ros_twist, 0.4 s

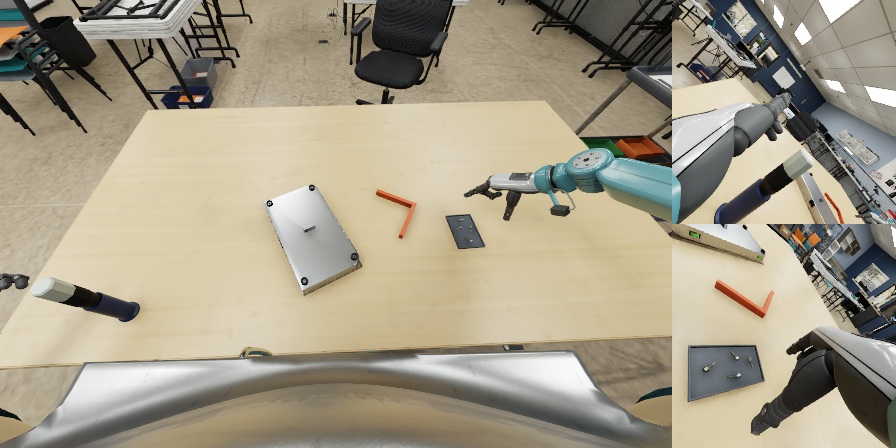R 523 -438 833, 0 1 -100, 70 71 1, 72, tips 15 -12 123, 15 106 124, 6 43 74. L 246 555 954, 35 -93 7, -94 -35 0, 0, tips 65 -95 80, 23 -81 105, 5 -84 111. Base. Head -1 58. Camera 131 -1 1368, 53 -1 -85, -2 -100 0

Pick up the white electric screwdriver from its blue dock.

right_twist: {linear: {x: 0.000, y: 0.000, z: 0.000}, angular: {x: 0.00, y: 0.00, z: 0.00}}
right_gripper: {position: 0.072}
right_thumb: {thumb_x: 0.000, thumb_y: 0.000, thumb_z: 0.000}
right_index: {index_x: 0.000, index_y: 0.000, index_z: 0.000}
right_middle: {middle_x: 0.000, middle_y: 0.000, middle_z: 0.000}
left_twist: {linear: {x: 0.031, y: -0.065, z: -0.005}, angular: {x: 0.00, y: 0.00, z: 0.00}}
left_gripper: {position: 0.000}
left_thumb: {thumb_x: 0.000, thumb_y: 0.000, thumb_z: 0.000}
left_index: {index_x: 0.000, index_y: 0.000, index_z: 0.000}
left_middle: {middle_x: 0.000, middle_y: 0.000, middle_z: 0.000}
cmd_vel: {linear: {x: 0.000, y: 0.000}, angular: {z: 0.000}}
head: {pan: 0.00, tilt: 0.00}
